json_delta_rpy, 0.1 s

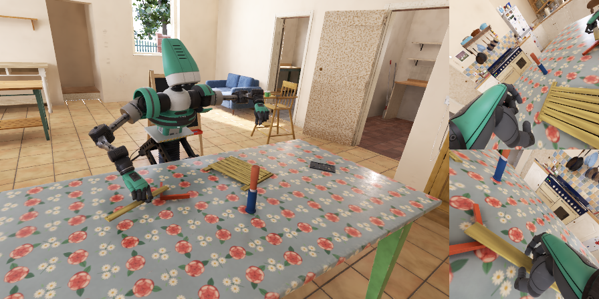R 570 -480 801, 3 3 -100, 98 22 3, 15, tips 17 26 106, 17 67 108, 7 45 63, -10 43 56, -22 42 51. L 551 242 1007, 22 -15 -96, -79 55 -26, 24, tips 16 -20 107, 16 -75 108, 6 -43 74, -10 -40 66, -21 -39 59. Base. Camera 1432 -857 1424, -67 64 -38, 67 74 6

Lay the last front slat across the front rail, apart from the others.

{"right": {"position": {"x": -0.8, "y": 22.9, "z": 0.2}, "rotation": {"roll": 0.4, "pitch": -0.5, "yaw": 4.0}, "grip": 0.00}}
